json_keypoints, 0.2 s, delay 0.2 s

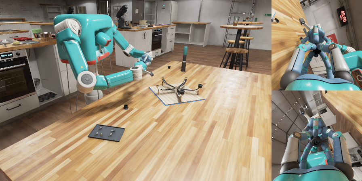R 403 -8 188, 0 100 0, -93 0 -38, 37, tips 0 -24 123, 27 0 123, 0 26 123, -25 0 124. L 405 12 191, 0 -100 0, 39 0 92, 16, tips 0 12 122, 11 0 122, 0 -18 122, -19 0 122. Base. Camera 623 -1159 512, -21 89 -41, 97 23 0
{"right": {"points": [403.3, -128.0, 187.8, 429.9, -8.0, 198.8, 376.7, -8.0, 177.3], "thumb": [0.0, -24.4, 123.5], "index": [26.9, 0.0, 123.3], "middle": [0.0, 26.4, 123.3], "ring": [-24.9, 0.0, 123.7]}, "left": {"points": [404.6, 131.6, 190.5, 411.6, 11.6, 207.4, 397.5, 11.6, 174.1], "thumb": [0.0, 12.0, 121.8], "index": [10.9, 0.0, 121.9], "middle": [0.0, -17.7, 121.7], "ring": [-19.2, 0.0, 122.3]}, "base": [0.0, 0.0, 0.000]}

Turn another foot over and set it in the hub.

{"right": {"points": [403.4, -128.0, 187.8, 421.9, -8.0, 195.5, 384.8, -8.0, 180.5], "thumb": [0.0, -14.4, 123.5], "index": [18.9, 0.0, 123.3], "middle": [0.0, 17.5, 123.4], "ring": [-14.0, 0.0, 123.8]}, "left": {"points": [404.6, 131.6, 190.5, 408.7, 11.6, 200.5, 400.4, 11.6, 181.0], "thumb": [0.0, 4.8, 117.8], "index": [0.8, -2.0, 115.9], "middle": [-2.0, -2.9, 114.0], "ring": [-1.3, -2.0, 113.3]}, "base": [-0.1, 0.0, 0.000]}
